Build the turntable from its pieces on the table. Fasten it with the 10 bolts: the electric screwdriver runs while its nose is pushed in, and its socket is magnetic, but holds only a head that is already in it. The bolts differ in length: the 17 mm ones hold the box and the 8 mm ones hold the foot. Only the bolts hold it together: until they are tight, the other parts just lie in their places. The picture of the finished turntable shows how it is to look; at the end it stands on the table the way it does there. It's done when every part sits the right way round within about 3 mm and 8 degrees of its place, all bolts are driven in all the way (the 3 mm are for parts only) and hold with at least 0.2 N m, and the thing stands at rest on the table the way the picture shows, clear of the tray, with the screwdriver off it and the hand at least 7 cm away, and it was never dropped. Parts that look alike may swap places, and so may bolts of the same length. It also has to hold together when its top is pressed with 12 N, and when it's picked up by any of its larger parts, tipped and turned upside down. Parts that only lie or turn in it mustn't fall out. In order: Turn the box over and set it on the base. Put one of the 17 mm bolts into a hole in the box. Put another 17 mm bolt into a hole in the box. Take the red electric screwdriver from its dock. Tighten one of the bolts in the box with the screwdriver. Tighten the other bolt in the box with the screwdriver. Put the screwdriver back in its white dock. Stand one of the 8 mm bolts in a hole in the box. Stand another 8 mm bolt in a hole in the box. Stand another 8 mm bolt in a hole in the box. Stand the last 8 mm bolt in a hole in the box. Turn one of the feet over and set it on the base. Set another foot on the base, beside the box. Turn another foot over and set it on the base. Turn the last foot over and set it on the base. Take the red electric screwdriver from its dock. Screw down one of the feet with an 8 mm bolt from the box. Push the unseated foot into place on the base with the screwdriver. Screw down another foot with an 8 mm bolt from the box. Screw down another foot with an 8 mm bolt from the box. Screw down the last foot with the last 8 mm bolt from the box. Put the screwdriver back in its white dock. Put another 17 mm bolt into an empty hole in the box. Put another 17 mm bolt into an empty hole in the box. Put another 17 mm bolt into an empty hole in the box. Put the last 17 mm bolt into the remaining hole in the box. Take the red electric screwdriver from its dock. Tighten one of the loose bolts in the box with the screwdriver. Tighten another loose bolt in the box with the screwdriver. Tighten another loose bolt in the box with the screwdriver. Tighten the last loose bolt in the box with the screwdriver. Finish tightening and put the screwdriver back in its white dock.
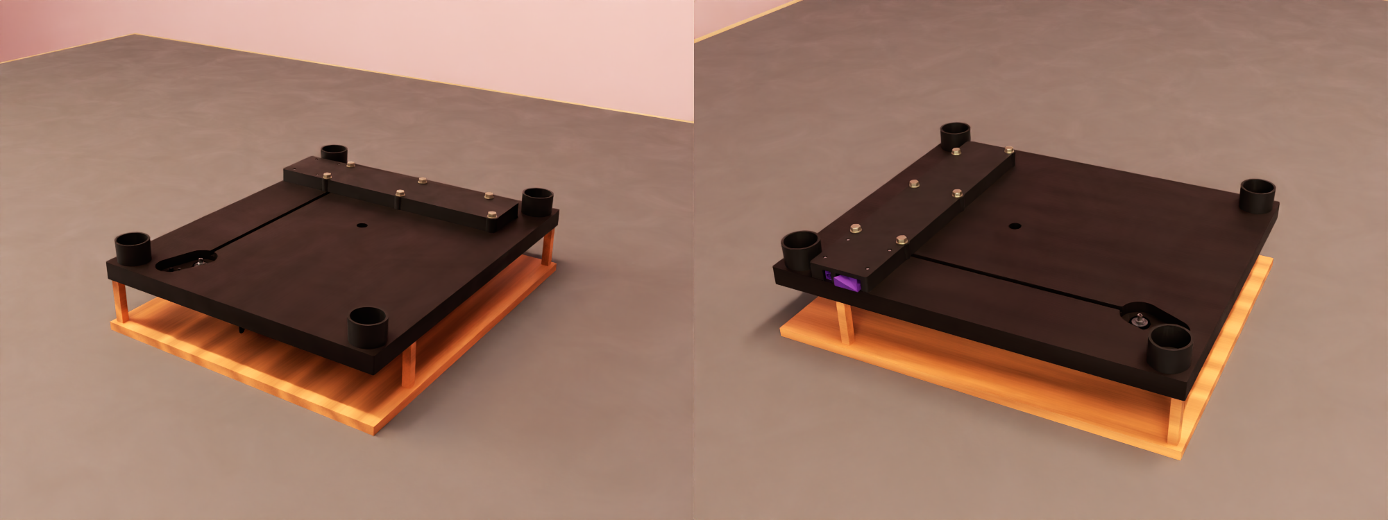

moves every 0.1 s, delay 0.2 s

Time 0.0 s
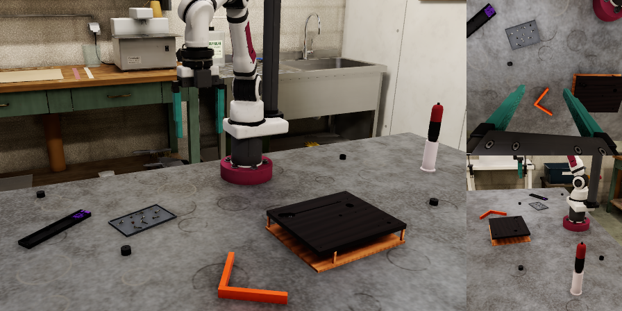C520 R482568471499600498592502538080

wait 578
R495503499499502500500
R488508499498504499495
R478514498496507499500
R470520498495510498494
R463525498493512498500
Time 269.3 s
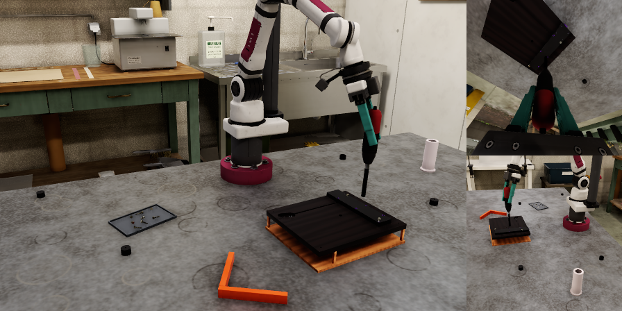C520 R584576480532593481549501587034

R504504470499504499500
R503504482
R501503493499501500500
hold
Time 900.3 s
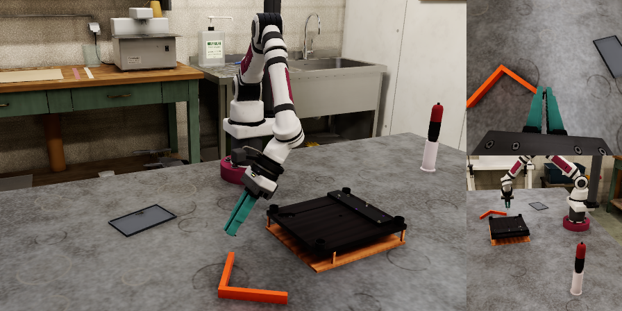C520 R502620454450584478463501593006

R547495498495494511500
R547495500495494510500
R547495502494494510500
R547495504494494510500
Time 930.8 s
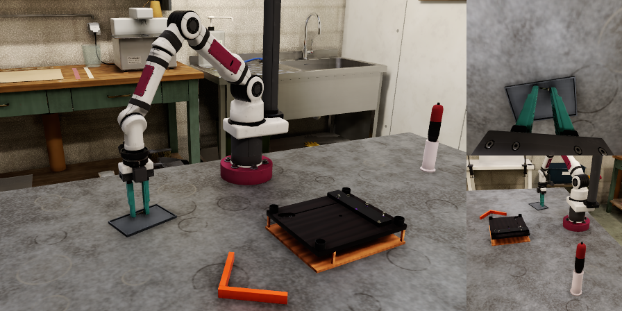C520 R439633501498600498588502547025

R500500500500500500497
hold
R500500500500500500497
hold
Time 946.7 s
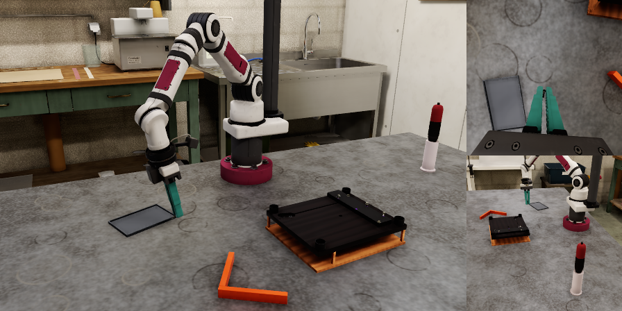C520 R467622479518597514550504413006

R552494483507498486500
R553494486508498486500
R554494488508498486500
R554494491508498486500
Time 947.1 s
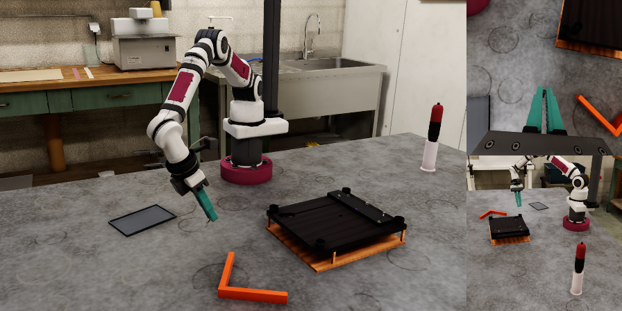C520 R486620471534591525554503416006

R554494494508498486500
R554494497509498486500
R554494500509498486500
R554495504509498486500
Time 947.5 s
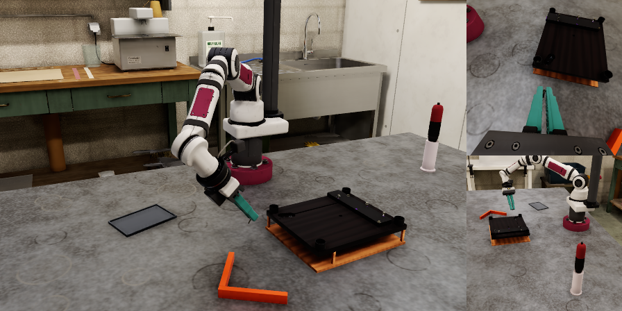C520 R513617466551577539558503419006

R553495507509498487500
R552494509509498487500
R552494512509498487500
R552494515509498488500
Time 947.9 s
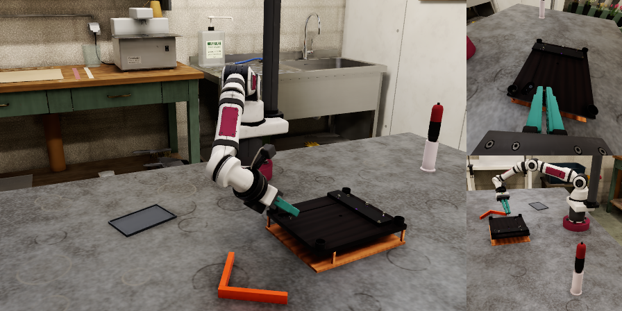C520 R536615468562560550562502421006

R550494517509498488500
R546496519509498489500
R542497519509499490500
R533500516507499492500
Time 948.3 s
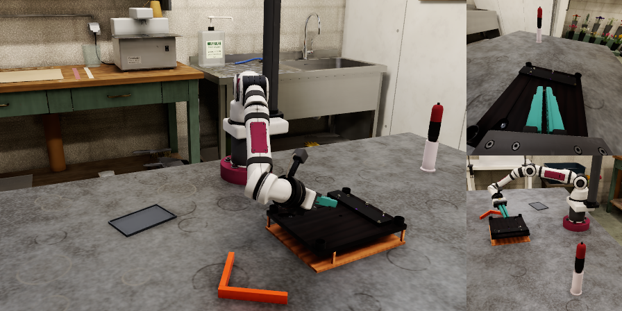C520 R559612474569541560565501424006

R521504511504499494500
R510506506502500497500
R503506502
R500504500
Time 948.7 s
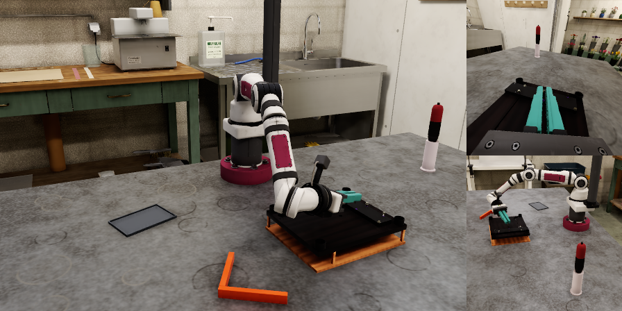C520 R574612481571527565568501426006

R500502500
hold
hold
hold
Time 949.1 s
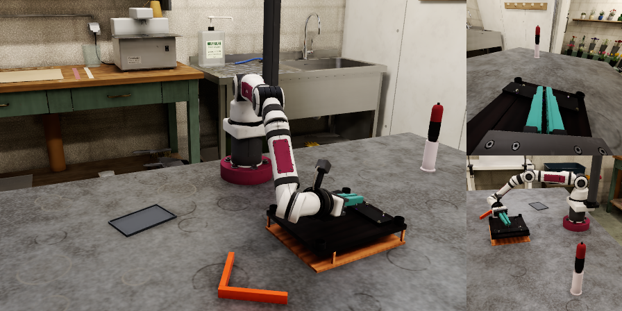C520 R574614482571526565567501426006

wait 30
R500501500
R500504500
R500505500
R500503500
hold
hold
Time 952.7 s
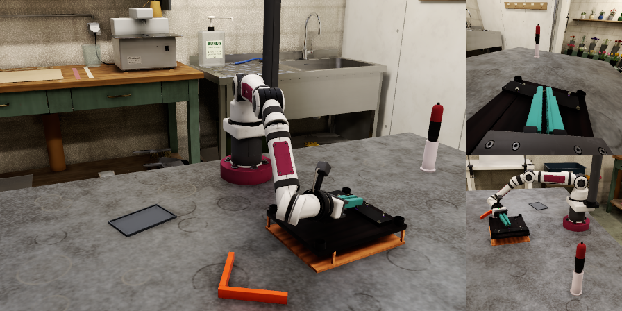C520 R574616482571526565567501426006

R500500500
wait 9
R500501500
hold
R500501500
hold
R500501500
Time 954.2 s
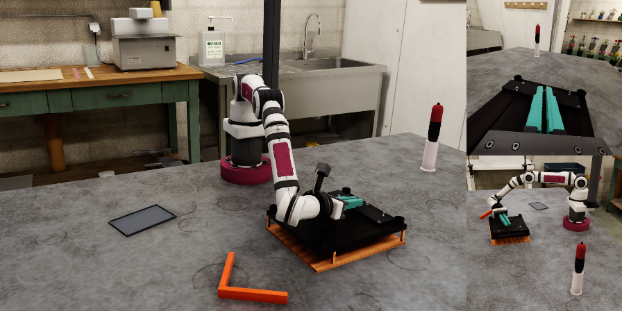C520 R574616482571526565567501426006

hold
R500501500
R500502500
R500503500
R500503500
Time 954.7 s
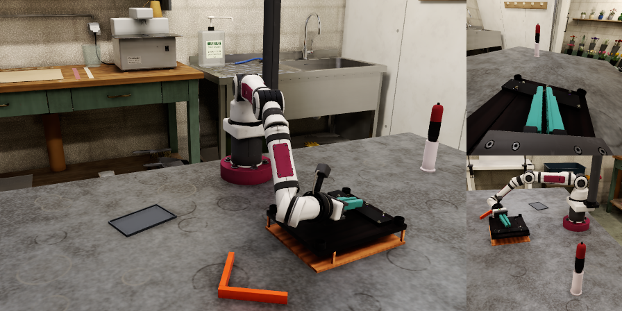C520 R574617482571526565567501426006

R500503500
R500503500
R500502500
R500502500
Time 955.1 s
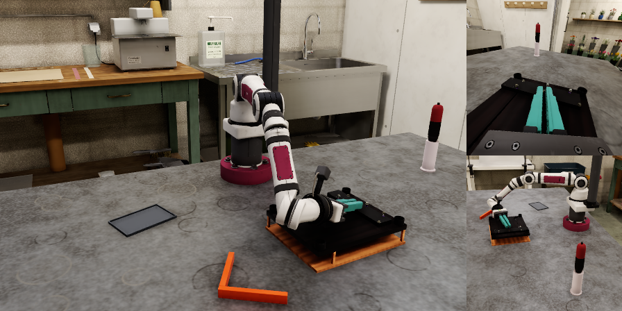C520 R574618482571526565567501426006

hold
hold
hold
hold
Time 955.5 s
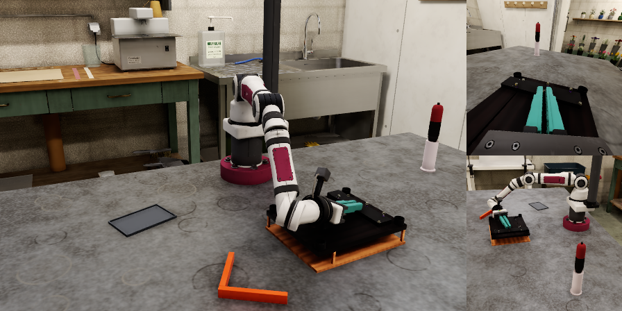C520 R574619482571526565567501426006

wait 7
R500500500500500500514
R500500500500500500506
hold
hold
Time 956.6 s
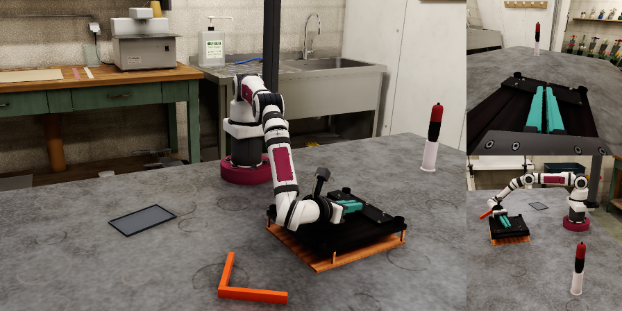C520 R574619482571526565567501426006

hold
hold
R500499500
R500498500
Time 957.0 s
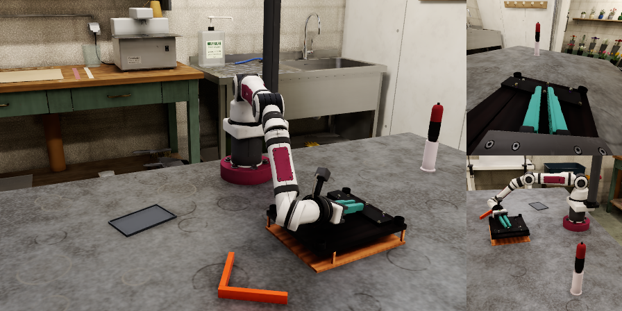C520 R574619482571526565567501426012

R500496500
R500492500
R500490500
R500491500
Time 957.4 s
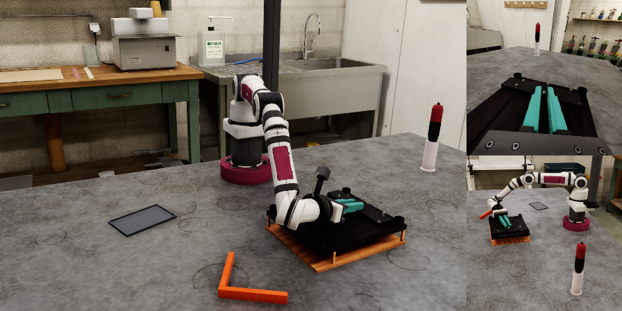C520 R574618482571526565567501426012

R500493500
hold
hold
hold
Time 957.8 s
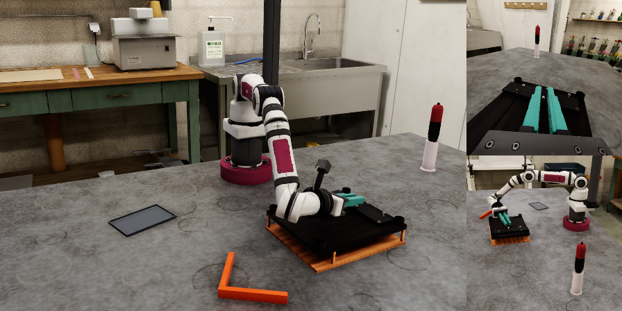C520 R574614482572526565567501426012

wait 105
R501499500500500501503
R503496501498498502500
R508492502494495505503
R515488504489491510500
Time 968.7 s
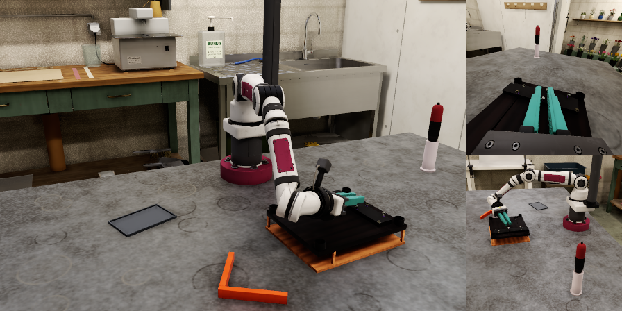C520 R575614482571526565567501426015

R522485507484487515504
R527485509480484517500
R530485510478482516504
R532484512477481515500
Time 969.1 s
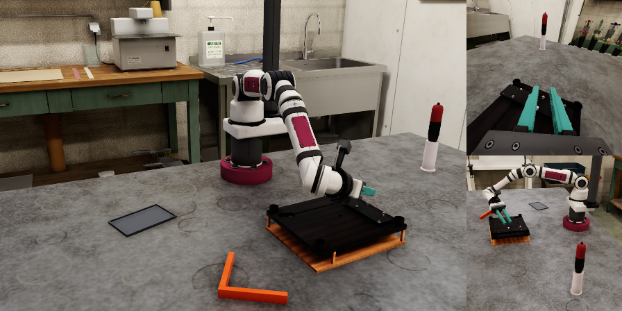C520 R581609483557546568576501435022

R533484514476480513505
R534484516475479510500
R535484518475479508504
R536484519476479506500
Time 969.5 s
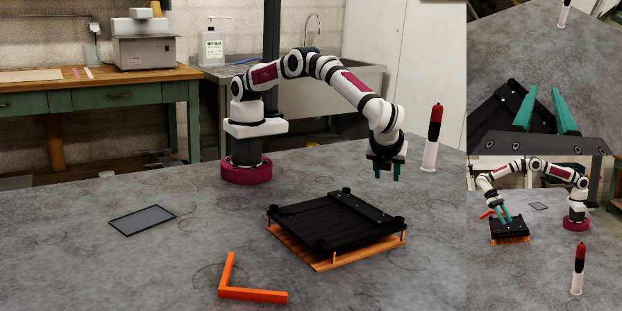C520 R595601488524578557592501460031

R537484521477478504505
R537484525478477501500
R536484528479476499504
R535485529481477497500
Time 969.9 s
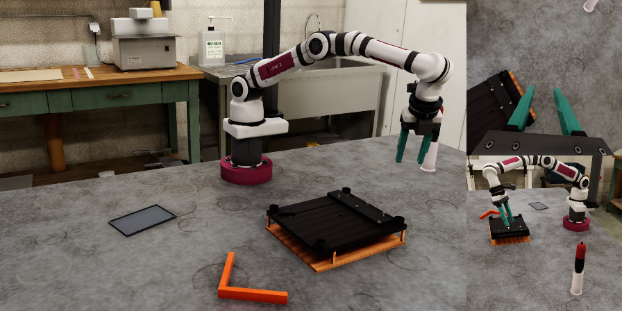C520 R611593496500596528600502492040

R536485531482477496505
R536486534484476495500
R534487536487475494504
R533488537489475493500
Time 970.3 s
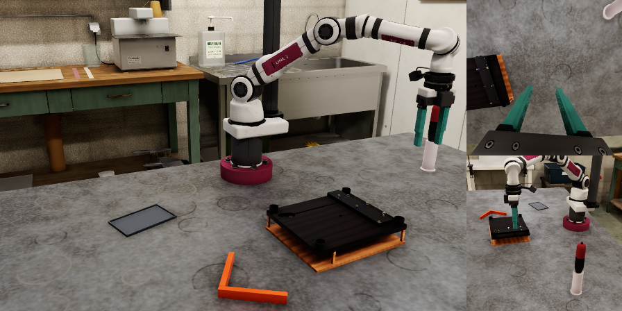C520 R628586509499600497596502527049

R531488539491476493500
R530488541492476493500
R529490541494476494500
R528490544496475494500
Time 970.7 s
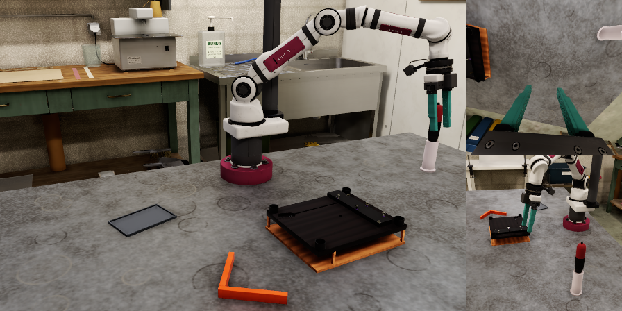C520 R643580527512597481580502561053

R526491546497475494500
R524492547498475495500
R522493547499476497500
R521493549500476497500
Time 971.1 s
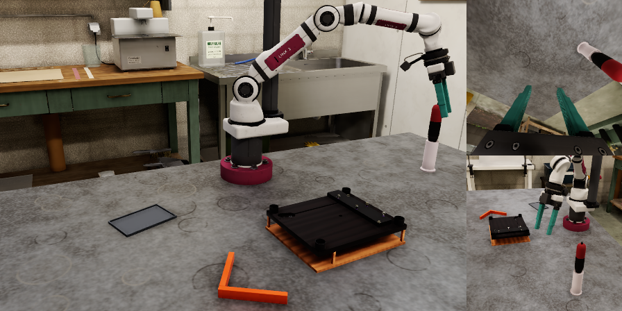C520 R655575547528594480552502586053

R518494549501476498500
R516495548501477499500
R514496542501481499500
R509498530502486499500
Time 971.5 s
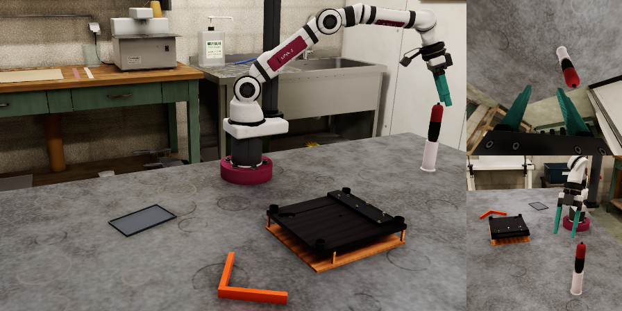C520 R664572568537592491518503598053

R505499518501491499500
R503500508501496500500
hold
hold
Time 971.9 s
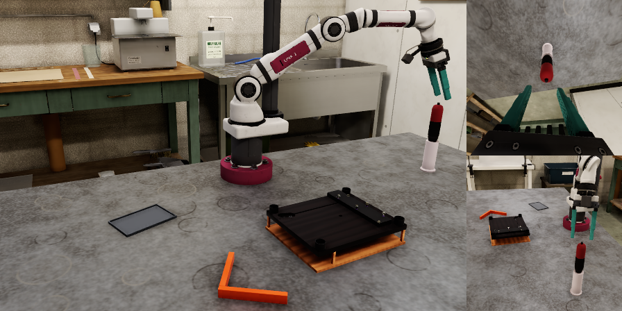C520 R668571583539592499496503600053

hold
hold
hold
hold
hold
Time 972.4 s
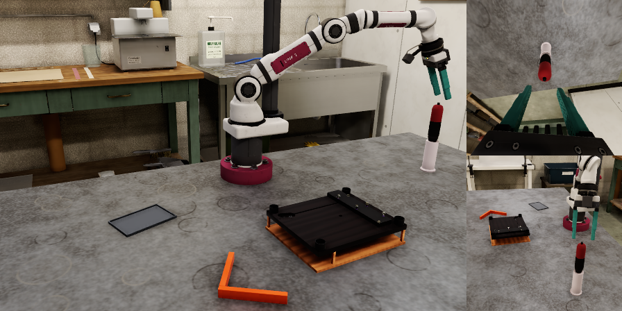C520 R669571583539592501495502600053

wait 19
R500505500
R500511500
R500520500
R500529499
R500534499
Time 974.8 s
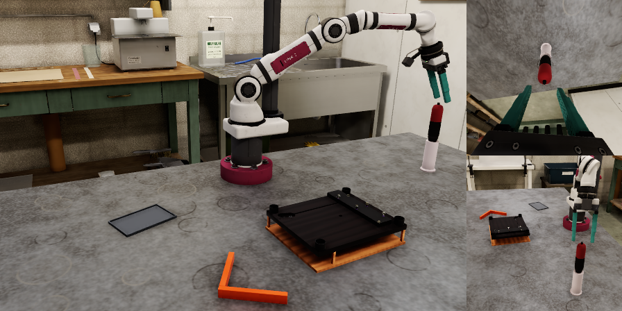C520 R669573583539592501495502600053

R500534500
R500532500
R500528499
R499519499
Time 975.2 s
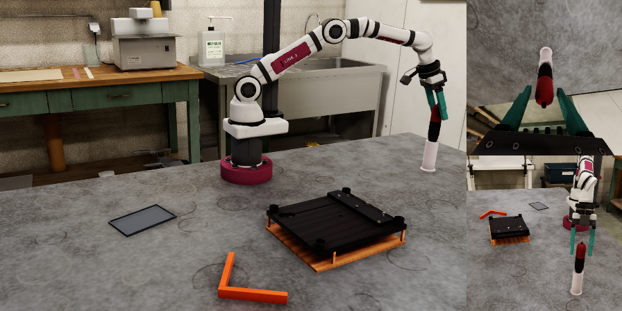C520 R669589583539592501495502600053

R499510500
R500504500
hold
R500500500500500500460
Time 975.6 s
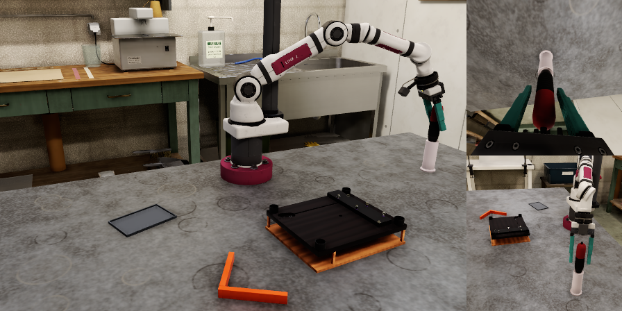C520 R669596583539592501495502600053

R500500500500500500460
R500500500500500500460
hold
R500500500500500500462
hold
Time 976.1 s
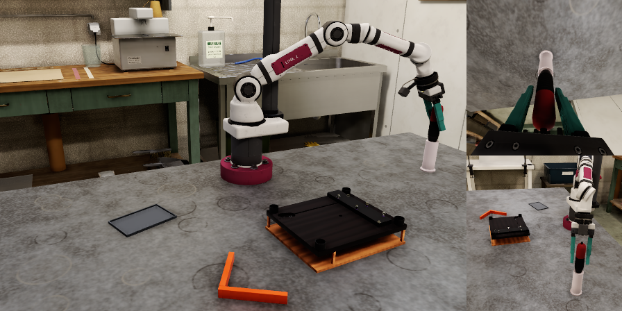C520 R669596583539592501495502600038

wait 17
R500499500
R500497500
R500491500
R500482500
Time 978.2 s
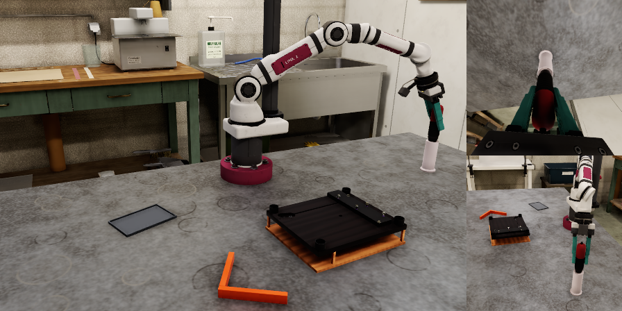C520 R669596583539592501495501600034

R500473500
R500465500
R500461500
R500459500
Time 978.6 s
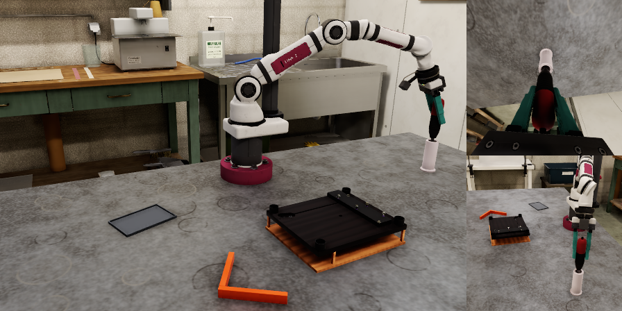C520 R669589583539592501495502600034

R500462500
R500471500
R500481500
R500491500
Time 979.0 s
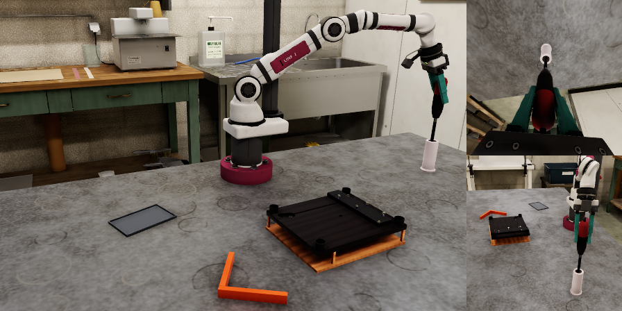C520 R668573583538592500495502600034

hold
hold
R500499500
hold
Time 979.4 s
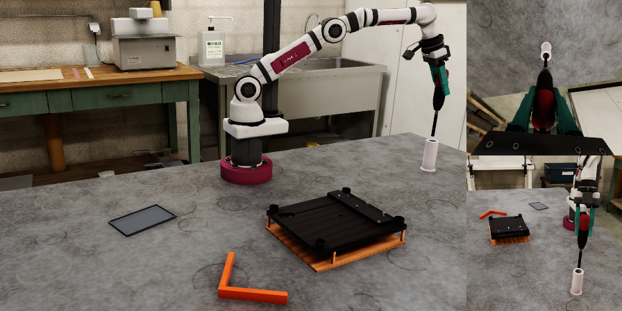C520 R668568583539592501495502600034

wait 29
R500498498
R499497494500501500500
R498496486500502500500
R496496473500504500500
R493497462500507500500
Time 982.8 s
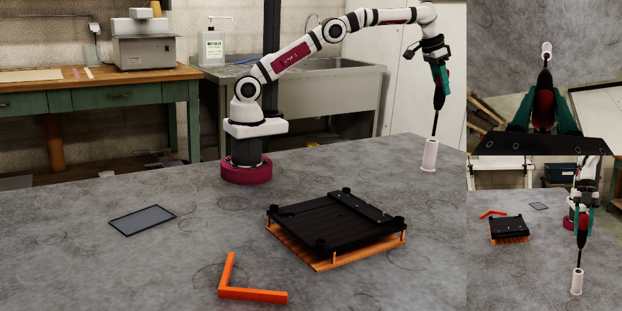C520 R668568582539592500495502600034

R490501455500508500500
R488502451499508500500
R486502451499509501500
R484502451499509501500
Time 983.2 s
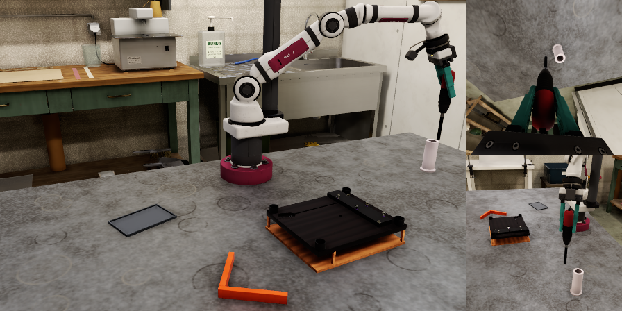C520 R666567569539592498503501600034

R482502452500509500500
R480502453500509500500
R479502453499509501500
R477502454499509501500
